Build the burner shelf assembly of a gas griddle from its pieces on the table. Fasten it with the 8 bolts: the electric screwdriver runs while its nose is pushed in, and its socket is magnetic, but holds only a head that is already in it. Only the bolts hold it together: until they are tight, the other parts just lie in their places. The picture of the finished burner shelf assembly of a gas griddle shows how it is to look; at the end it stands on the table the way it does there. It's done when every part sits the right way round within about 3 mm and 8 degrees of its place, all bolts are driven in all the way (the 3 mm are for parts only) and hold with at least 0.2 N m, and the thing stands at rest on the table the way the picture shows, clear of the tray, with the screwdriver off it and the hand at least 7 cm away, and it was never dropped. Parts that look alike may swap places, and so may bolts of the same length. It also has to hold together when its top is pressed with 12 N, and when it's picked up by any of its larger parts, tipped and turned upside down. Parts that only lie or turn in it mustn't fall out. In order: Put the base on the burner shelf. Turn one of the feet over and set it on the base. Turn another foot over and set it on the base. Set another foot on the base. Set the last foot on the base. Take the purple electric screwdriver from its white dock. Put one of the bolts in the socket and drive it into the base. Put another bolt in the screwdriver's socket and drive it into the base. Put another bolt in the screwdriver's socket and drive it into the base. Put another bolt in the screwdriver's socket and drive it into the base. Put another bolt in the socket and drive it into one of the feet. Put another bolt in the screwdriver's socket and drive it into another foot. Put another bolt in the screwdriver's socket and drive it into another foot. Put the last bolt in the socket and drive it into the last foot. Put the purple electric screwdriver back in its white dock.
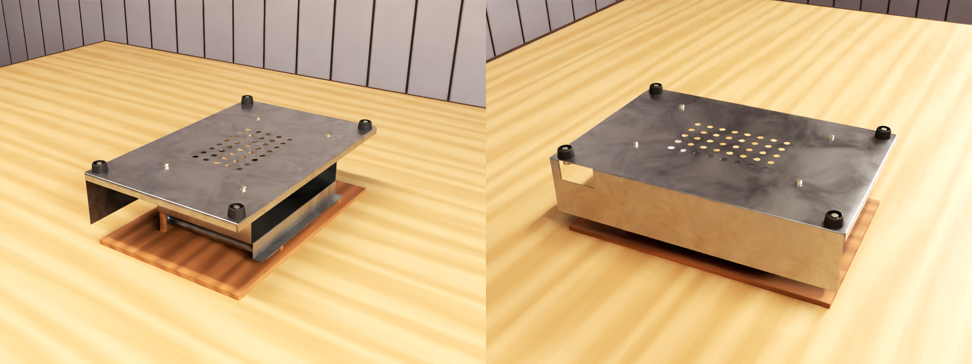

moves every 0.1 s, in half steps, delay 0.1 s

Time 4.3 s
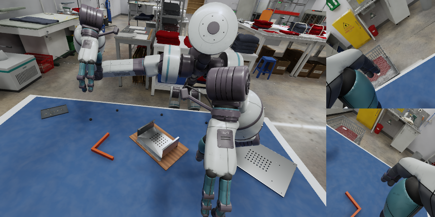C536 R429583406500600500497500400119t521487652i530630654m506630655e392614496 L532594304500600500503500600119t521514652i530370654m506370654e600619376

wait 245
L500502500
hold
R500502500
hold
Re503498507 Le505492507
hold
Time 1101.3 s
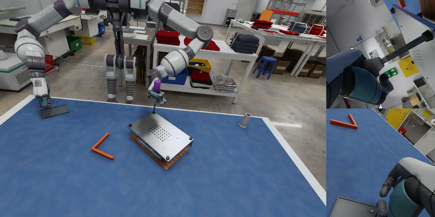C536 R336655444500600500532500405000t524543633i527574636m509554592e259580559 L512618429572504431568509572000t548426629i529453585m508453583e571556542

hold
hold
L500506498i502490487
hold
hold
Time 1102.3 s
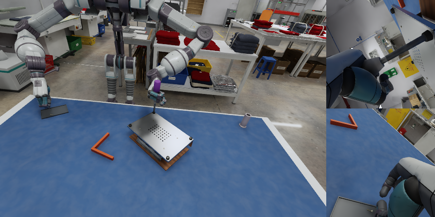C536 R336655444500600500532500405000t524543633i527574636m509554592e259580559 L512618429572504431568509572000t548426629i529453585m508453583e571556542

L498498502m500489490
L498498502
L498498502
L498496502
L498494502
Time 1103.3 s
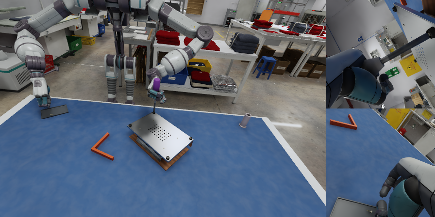C536 R336654444500600500532500405000t524543633i527574636m509554592e259580559 L512615429572502431569508572000t548426629i529453585m508453583e571555542

L500490500
L500494500
L498496500
hold
hold
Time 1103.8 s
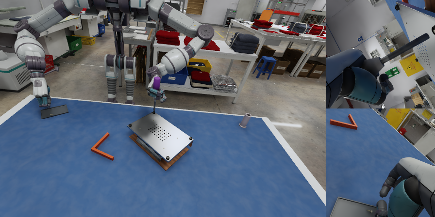C536 R336655444500600500532500405000t524543633i527574636m509554592e259580559 L512613429572502431569508572000t548426629i529453585m508453583e572554542

Lm501490489
hold
hold
hold
hold
Li501490487m500490489
hold
hold
hold
hold
hold
hold
hold
hold
hold
hold
Li502490487
hold
Lm500490490
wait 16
Lm499490489
hold
Lm500490489
hold
hold
hold
hold
hold
hold
hold
hold
hold
hold
hold
hold
hold
hold
hold
Li501490486
hold
hold
hold
Lm501490489
hold
hold
hold
hold
hold
Li502490487
hold
hold
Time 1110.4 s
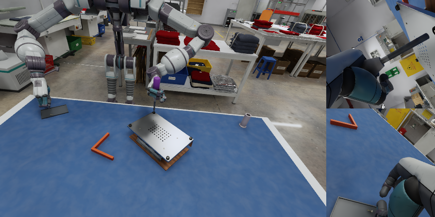C536 R336655444500600500532500405000t524543633i527574636m509554592e259580559 L511613429572502431569508572000t548426629i529453585m508453583e572554542

hold
Lm500490489
hold
hold
hold
hold
hold
hold
Lm500490490
hold
hold
hold
hold
hold
hold
hold
hold
hold
hold
hold
hold
hold
hold
Lm500490489
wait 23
Li501490486
hold
hold
hold
hold
hold
hold
hold
hold
hold
Li502490487
hold
hold
hold
hold
hold
hold
hold
hold
hold
hold
hold
hold
hold
hold
hold
hold
hold
hold
hold
hold
hold
R500502500t500499500
R498516500498498500500
R496532499496496499500t500498500i500501500
R492552499494496497500t500498500i500502500
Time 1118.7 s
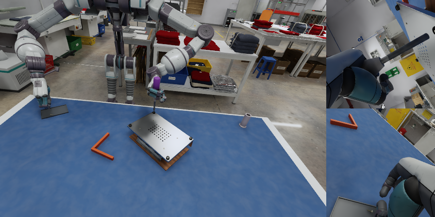C536 R336656444500600499533499406000t524543633i527574636m509554592e259580559 L511613429572502431569508572000t548426629i529453585m508453583e572554542

R490564499492494497500
R492562499492496499500
R494546499494498499500
R498528500
R500516500
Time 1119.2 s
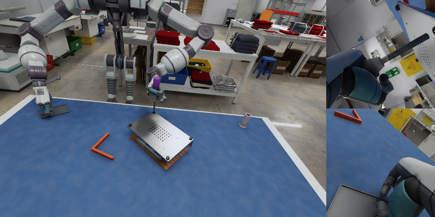C536 R334670443502600494536494407003t524541633i527576636m509554592e262585561 L511613429572502431569508572000t548426629i529453585m508453583e572554542

R502508500 Lm501490490
hold
R498500500
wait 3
Lm500490489
hold
Ri499500500
hold
R500500502
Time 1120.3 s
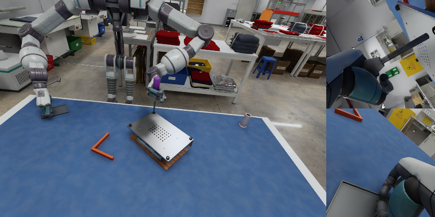C536 R334672443502600494536494407004t524541633i526575636m509554592e262586561 L511613429572502431569508572000t548426629i529453585m508453583e572554542

R497500506i500501500
R497500508i500500499
R497500510i500500499
R497498510i500499500
R497498508i500500501 Lm500490490
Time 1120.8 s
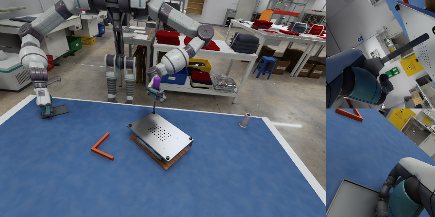C536 R334672444502600494536494407004t524541633i527575635m509554592e262585562 L511613429572502431569508572000t548426629i529453585m508453583e572554542

R497500508
R497500508
R497500508
R497498508 Li501490486
R497500508
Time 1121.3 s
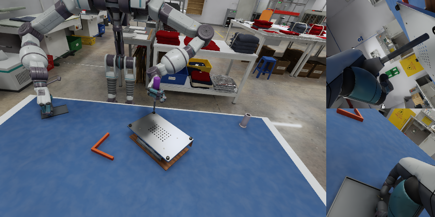C536 R333672446502600494536494407004t524541633i527576636m509554592e261584564 L511613429572502431569508572000t548426629i529453585m508453583e572554542

R497500508
R497500508
R497500508
R497500508 Lm500490489
R499500510
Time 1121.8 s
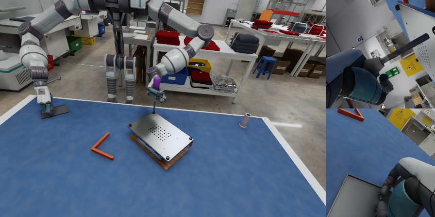C536 R332672448502600494536494407004t524541633i527576636m509554592e260584565 L511613429572502431569508572000t548426629i529453585m508453583e572554542

R499500508
hold
hold
hold
Li502490487
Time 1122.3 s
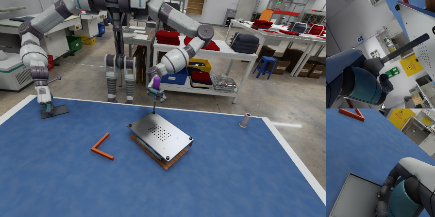C536 R332672449502600494536494407004t524541633i527576636m509554592e259583566 L511613429572502431569508572000t548426629i529453585m507453583e572554542

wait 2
R500496500
R500490498e495490493
R500478498
R498466498t500501500i500499500
R500448500i500498499
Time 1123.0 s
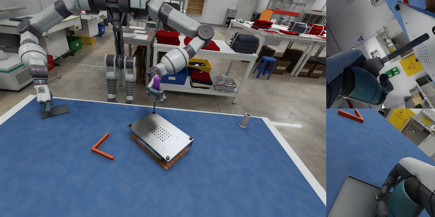C536 R332669449502600494536494407004t524541633i527576636m509554592e258581566 L511613429572502431569508572000t548426629i529453585m508453583e572554542

R502430500t500503498i500496498m500500498
R500430500t501504498i501496498m500499496
R500446500
R500470500t500503499i500498499m500500496
R498486500t499498502i499502502m500500503 L500498500
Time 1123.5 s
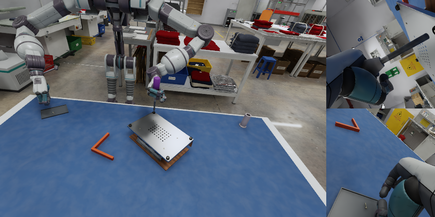C536 R332654449502600494536494407000t525545631i527571634m509553589e254575566 L511613429572502431569508572000t548426629i529453585m508453583e572554542

Rt499498502m500502504
hold
Ri500501500m500501502
hold
hold
hold
hold
hold
Li502490486
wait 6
R500500500
hold
hold
hold
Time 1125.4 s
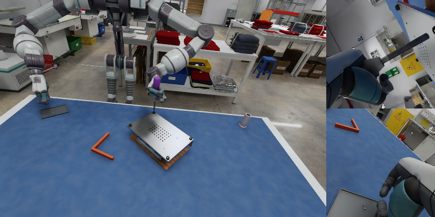C536 R332653449502600494536494407000t524543633i527573635m509555593e254574566 L511613429572502431569508572000t548426629i529453585m508453583e572554542

hold
hold
hold
hold
hold
hold
hold
hold
Li501490487
hold
hold
hold
hold
hold
hold
hold
hold
Lm501490490
hold
hold
hold
Li502490486
hold
hold
Lm500490489
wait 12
Lm500490490
hold
hold
hold
hold
hold
hold
Li501490487
hold
hold
Lm500490489
hold
hold
hold
Li502490487
hold
hold
hold
R500500500500498500500
R502500500502486500500
R502500500502472502500
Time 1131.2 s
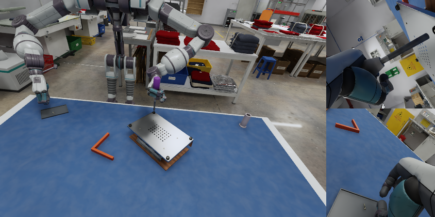C536 R332653449502600494538494408000t524543633i527573635m509555593e254574566 L511613429572502431569508572000t548426629i529453585m508453583e572554542

R502500498502460502500
R500500498504452503500
R501500496504446503500
R502500498504442501500
R504500499504440501500
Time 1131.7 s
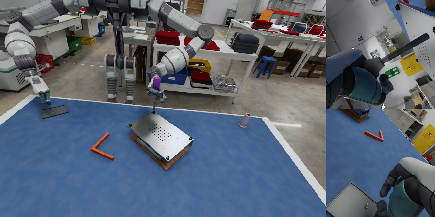C536 R333653449500600497571497430000t524543633i527573635m509555593e253567559 L511613429572502431569508572000t548426629i529453585m508453583e572554542

R503500496504438503500
R505500497504438503500
R504500499504438501500
R506500499504436501500
R505500497502436500500
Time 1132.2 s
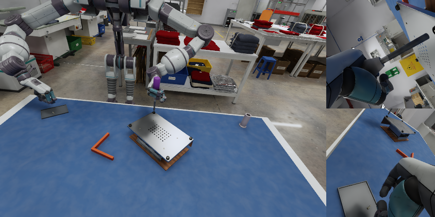C536 R333653448500600499597500478000t524543633i527573635m509555593e257570548 L511613429572502431569508572000t548426629i529453585m508453583e572554542

R507502497502438500500
R506502499502438502500
R508502499502438502500e537508437
R508502497504438503500
R509502495504442503500
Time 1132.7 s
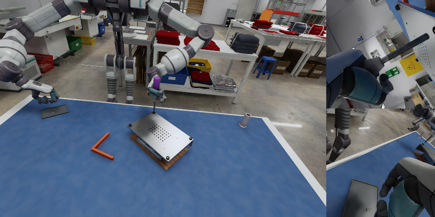C536 R335654448500600498596500528000t524543633i527573635m509555593e266574535 L511613429572502431569508572000t548426629i529453585m508453583e572554542

R509504495502448502500
R509504495502458502500
R508504497502468502500
R507502497502482502500
hold
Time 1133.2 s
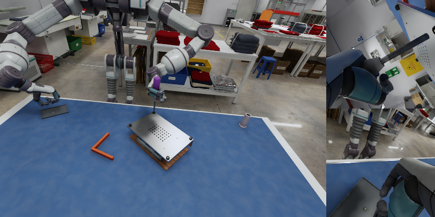C536 R338655447500600499575500566000t524543633i527573635m509555593e275575523 L511613429572502431569508572000t548426629i529453585m508453583e572554542

hold
hold
hold
hold
Li502490486
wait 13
Li501490487
hold
hold
hold
hold
hold
hold
hold
hold
hold
hold
hold
hold
Li502490486
hold
hold
hold
hold
hold
hold
hold
hold
hold
Li502490487m501490490
hold
hold
hold
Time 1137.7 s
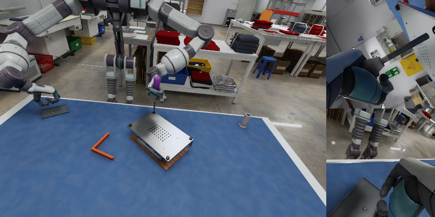C536 R338655446499600500574500567000t524543633i527573635m509555593e276575522 L511613429572502431569508572000t548426629i529453585m508453583e572554542

hold
Lm500490489
hold
hold
hold
hold
hold
hold
hold
Li501490486
hold
hold
hold
Lm500490489
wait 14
Li502490487
hold
hold
hold
R500510500502500500500 Lm500490490
R500526500506500501500
R500550500510502499500
R500568498514502500500e540524474
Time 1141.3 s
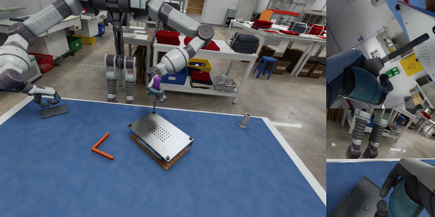C536 R338657447499600502574499567000t524543633i527573635m509555593e277576521 L511613429572502431569508572000t548426629i529453585m508453583e572554542

R500568498514502502500
R501552496
R500536500
R500522502
R500510500
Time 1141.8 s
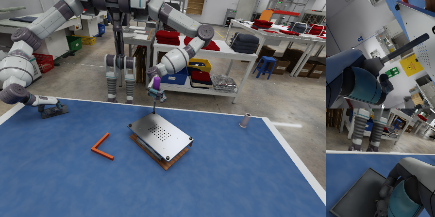C536 R338672447499599511575494565000t524543633i527573635m509555593e286582516 L511613429572502431569508572000t548426629i529453585m508453583e572554542

R498504500
hold
Lm500490489
hold
hold
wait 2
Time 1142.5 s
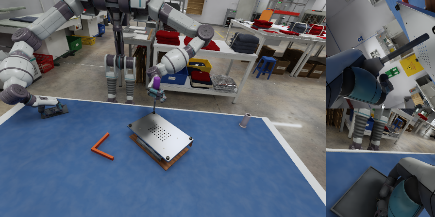C536 R338673447499599510575494565000t524543633i527573635m509555593e286583516 L511613429572502431569508572000t548426629i529453585m508453583e572554542

hold
hold
Rt501499500
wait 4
Rt499500500
hold
R500502500
Rt500502500i500498500
Rt500505500i500495500
Li501490486
Ri501495500
Rt500503500i501495500
hold
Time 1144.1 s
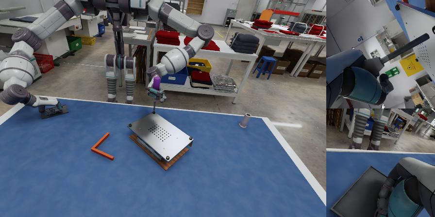C536 R338673446499599510575494565000t524547633i527569635m509555593e286583516 L511613429572502431569508572000t548426629i529453585m507453583e572554542

Rt500503500i500498500
Rt500500499
Rt500502499i500496498m500500498
Rt501503498m500499496 Li502490486
R500500500i501496498
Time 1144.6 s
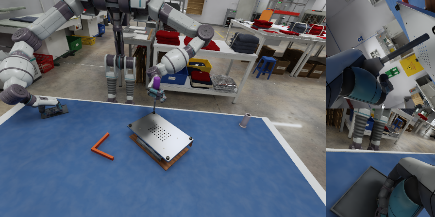C536 R338673447499599510575494565000t524549633i528565635m509555592e286583516 L511613429572502431569508572000t548426629i529453585m507453583e572554542

Rt501503499i501497499m500500496e519544521
Rm500500496
Rm500500496
Rm500500496
Rm500501497
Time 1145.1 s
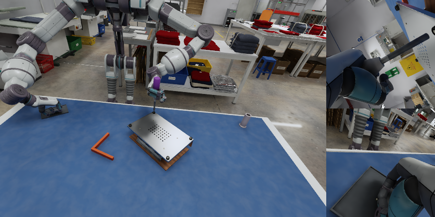C536 R338673446499599510575494565000t524549633i528564635m509554585e288588519 L512613429572502431569508572000t548426629i529453585m507453583e572554542

hold
hold
hold
hold
hold
Li502490487
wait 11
Lm501490489
hold
hold
hold
hold
hold
Li501490486
Lm500490490
hold
hold
